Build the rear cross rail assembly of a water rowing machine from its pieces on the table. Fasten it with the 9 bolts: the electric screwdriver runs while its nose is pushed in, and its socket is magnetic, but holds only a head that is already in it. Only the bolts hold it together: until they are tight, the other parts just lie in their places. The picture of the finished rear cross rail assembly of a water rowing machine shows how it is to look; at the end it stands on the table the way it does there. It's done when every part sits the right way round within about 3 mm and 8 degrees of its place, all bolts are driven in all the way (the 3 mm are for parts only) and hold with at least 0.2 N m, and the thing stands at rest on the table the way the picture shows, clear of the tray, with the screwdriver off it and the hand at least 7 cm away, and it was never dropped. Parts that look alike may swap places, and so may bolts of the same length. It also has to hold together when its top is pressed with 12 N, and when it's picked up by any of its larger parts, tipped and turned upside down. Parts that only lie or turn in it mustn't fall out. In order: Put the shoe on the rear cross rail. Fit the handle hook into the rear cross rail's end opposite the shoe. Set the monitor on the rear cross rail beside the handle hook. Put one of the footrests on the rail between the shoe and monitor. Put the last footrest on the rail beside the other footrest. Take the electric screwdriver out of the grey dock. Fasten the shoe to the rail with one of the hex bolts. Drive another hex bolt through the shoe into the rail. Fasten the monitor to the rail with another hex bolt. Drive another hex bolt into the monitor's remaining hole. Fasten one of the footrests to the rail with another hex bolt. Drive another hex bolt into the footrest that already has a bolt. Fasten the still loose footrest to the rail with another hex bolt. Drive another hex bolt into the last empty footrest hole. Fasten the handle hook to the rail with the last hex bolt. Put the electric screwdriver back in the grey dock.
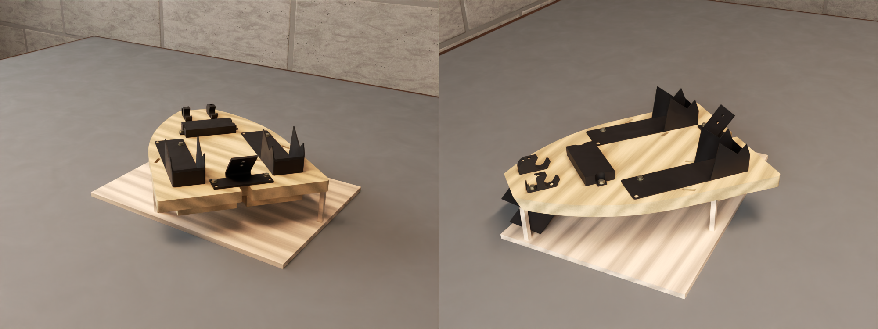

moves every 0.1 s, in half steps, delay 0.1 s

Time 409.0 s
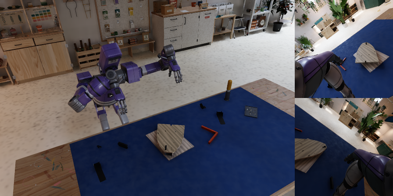C533 R448704530500600500543500410096t515488623i521606624m504606625r487607622e376693528 L540692601500600500456500590096t515512623i521394624m504394625r487393622e527696676

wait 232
R500496500 L500496500
R500484500e491472503 L499484502
R499468502e485448506 L499470502
R499452502498500499500e482434509 L499456502
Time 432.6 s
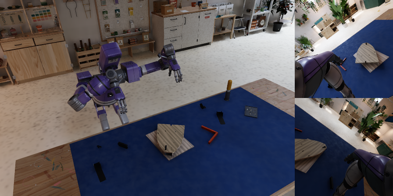C533 R448702530500600500543500410096t515488623i521606624m504606625r487607622e376691528 L540690602500600499456501590096t515512623i521394624m504394625r487393622e527694677

R499446502e486430510 L500446500498500499500
R500438500e488424511 L500436500
R500430500e488418511 L500430500e493418515
R500434500e488424511 L498436499e492418516
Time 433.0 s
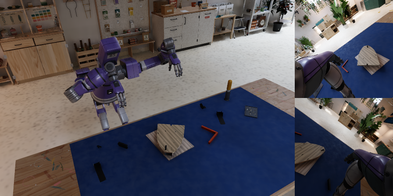C533 R448690531500600499543499410096t515488623i521606624m504606625r487607622e373676530 L540678602500600499457501590096t515512623i521394624m504394625r487393622e526682678

R500438500e489428509 L500438500e495422515
R501446498e489436507 L500446500e498428514
R501460498e490448505 L502458501e498440514
R501478498 L501476498500500500500e501460511
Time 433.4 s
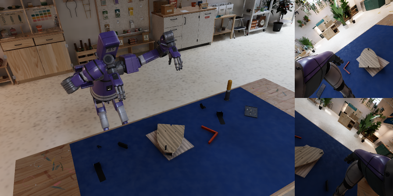C533 R448677530500600499543499410096t515488623i521606624m504606625r487607622e371661533 L540665602500600499457501590096t515512623i521394624m504394625r487393622e523666681

R501494498502500501500 L501494496502500501500
hold
R500504500
hold
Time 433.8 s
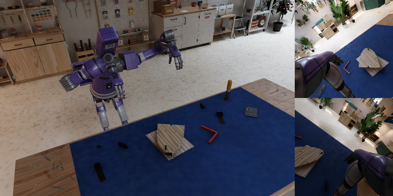C533 R448677530499600500543501410096t515488623i521606624m504606625r487607622e370656534 L540664601500600500457500590096t515512623i521394624m504394625r487393622e523661682

L499496502
hold
hold
hold
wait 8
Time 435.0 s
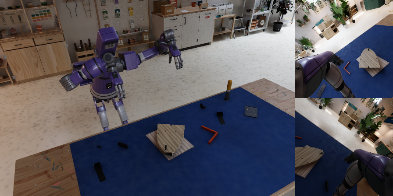C533 R448676530500600500543500410096t515488623i521606624m504606625r487607622e370656534 L540664601500600500457500590096t515512623i521394624m504394625r487393622e523660682

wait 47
B499502500
B498506500
B497510500
B496513500
B494516500
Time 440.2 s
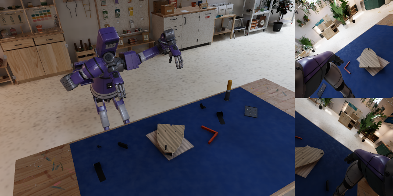C533 R450676532500600500543500410096t515488623i521606624m504606625r487607622e371656535 L542664603500600500457500590096t515512623i521394624m504394625r487393622e524660684

B493520500
B492523500
B492527500
B491529500
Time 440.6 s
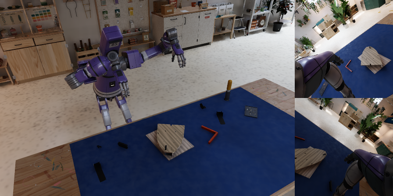C533 R455676537500600500543500410096t515488623i521606624m504606625r487607622e377656541 L547664609500600500457500590096t515512623i521394624m504394625r487393622e530660690

B490531500
B489533500
B488536500
B487538500
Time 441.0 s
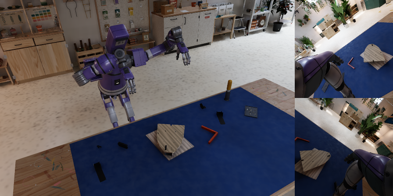C533 R465676547500600500543500410096t515488623i521606624m504606625r487607622e387656550 L557664618500600500457500590096t515512623i521394624m504394625r487393622e540660699

B487539500
B486540500
B486541500
B486541500
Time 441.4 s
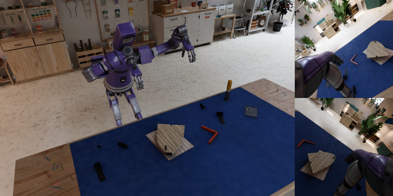C533 R477676559500600500543500410096t515488623i521606624m504606625r487607622e399656562 L570664630500600500456500590096t515512623i521394624m504394625r487393622e552660710

B487541500
B487540501
B487540500
B487538500
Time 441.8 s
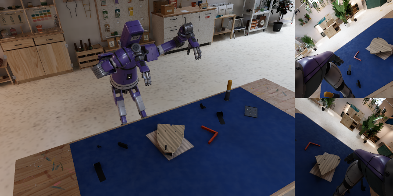C533 R491676571500600500543500410096t515488623i521606624m504606625r487607622e412656575 L583664642500600500456500590096t515512623i521394624m504394625r487393622e565660723

B487537500
B488536500
B489534500
B490532500
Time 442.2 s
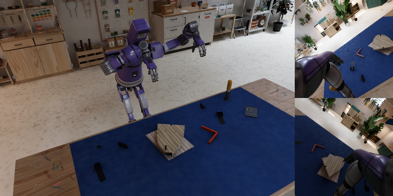C533 R502676583500600500543500410096t515488623i521606624m504606625r487607622e424656586 L594664654500600500456500590096t515512623i521394624m504394625r487393622e577660735

B490529500
B491527500
B492523500
B493520500
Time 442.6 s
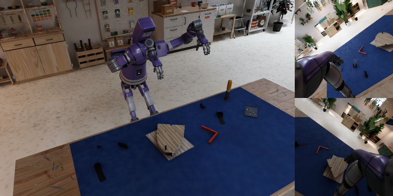C533 R512676592500600500543500410096t515488623i521606624m504606625r487607622e433656595 L604664663500600500456500590096t515512623i521394624m504394625r487393622e586660744

B494517500
B496514500
B497510500
B498506500
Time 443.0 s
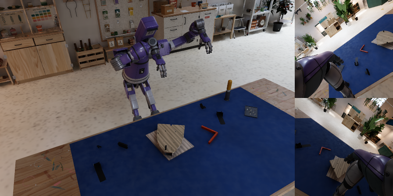C533 R517676597500600500543500410096t515488623i521606624m504606625r487607622e439656601 L609664669500600500456500590096t515512623i521394624m504394625r487393622e592660749

hold
hold
hold
hold
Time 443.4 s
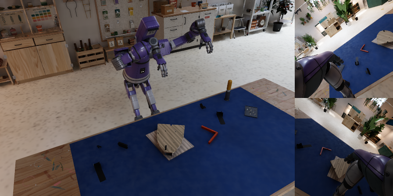C533 R518676598500600500543500410096t515488623i521606624m504606625r487607622e440656602 L610664669500600500456500590096t515512623i521394624m504394625r487393622e593660750

hold
hold
hold
hold
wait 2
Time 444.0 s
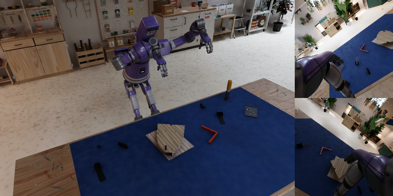C533 R518676598500600500543500410096t515488623i521606624m504606625r487607622e440656602 L610664669500600500456500590096t515512623i521394624m504394625r487393622e593660750

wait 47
Lr500501500
Li501500500m501500500r500518501
Li502500500r501547490
Li502500500m502500500r502563461
Lr502545450
Lr502518457
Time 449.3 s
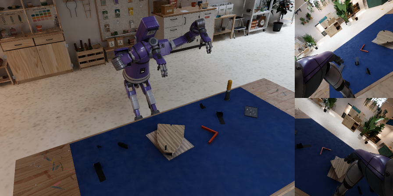C533 R518676598500600500543500410096t515488623i521606624m504606625r487607622e440656602 L610664669500600500456500590096t515512623i523395624m505394625r488442610e593660750

Lr501502479
hold
Li501502501
L500502500496500501500t500498501i500503501m500501500r500500499
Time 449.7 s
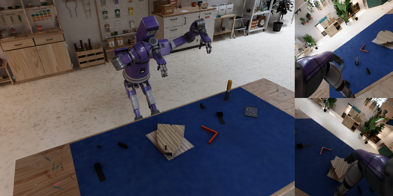C533 R518676598500600500543500410096t515488623i521606624m504606625r487607622e440656602 L610664669500600500456500590096t515512623i523394624m506394625r490460567e593660750

L502506501486500504500t500493502i500506502m500504501r500500498
L501514503474502508500t500484504i500509503m500508501r500500497
L501520503463502511500t500472504i499516502m500516500r500500497
L504524501460500519500t500475503m500513500r500500497
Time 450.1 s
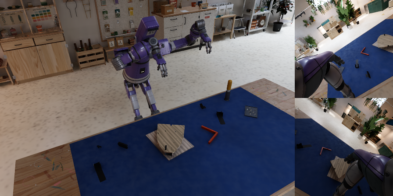C533 R518676598500600500543500410096t515488623i521606624m504606625r487607622e440656602 L610665669498599490457508590092t515506625i523400626m506398626r490460565e595671748

L508526501463500530500t501475500i499513500m500513499r500500497
L511526499477500539500t501489498i500507499m500506499r500500497e493570477
L511526497493498546500t501487496i500509498m500508499r500500497e493518508
L513528494511494550500t499505497i501509498m500512500r500500505
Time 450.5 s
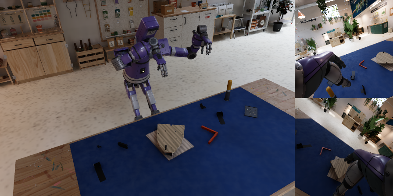C533 R518676598500600500543500410096t515488623i521606624m504606625r487607622e440656602 L611670668479591465454522586045t516475627i522418627m506414625r490460561e596697738

L514532488522492547500t499503499i501503499m500508501
L513544479532490544500t499501500i501506500m500502501
L511552474538488540500i500506500m500504500
L510558476537484533500t500496500i500511500m500509500e500404534
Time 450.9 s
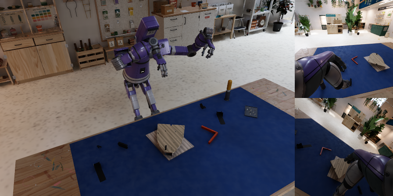C533 R518676598500600500543500410096t515488623i521606624m504606625r487607622e440656602 L613676666451583475446494584037t515476625i523425626m506423626r490460565e597690741

L509554480532484523500t500495500i500506500m500513500e486366542
L511552480528484518500t500495500i500506500m500511500
L509556471529482514500i500504500e487378483
L507578460533478515500t500495498i500505499m500503498
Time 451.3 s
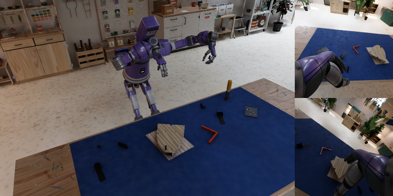C533 R518676598500600500543500410096t515488623i521606624m504606625r487607622e440656602 L614687663436576488442463573021t515470625i524435626m506435626r490460566e595665747

L503592453536474512500t500499500i500502500m500501500
L500598454535474509500
L497598457532474506500
L497600459528474503500
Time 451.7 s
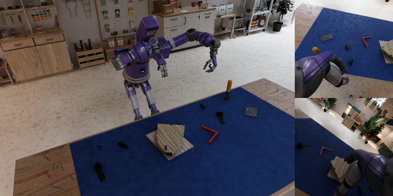C533 R518676598500600500543500410096t515488623i521606624m504606625r487607622e440656602 L615705654430572496437441550015t515468624i524438626m506438626r490460566e595650734

L497602457525472500500
L500602456522474497500
L500604454520474496500
L499604453521474494500
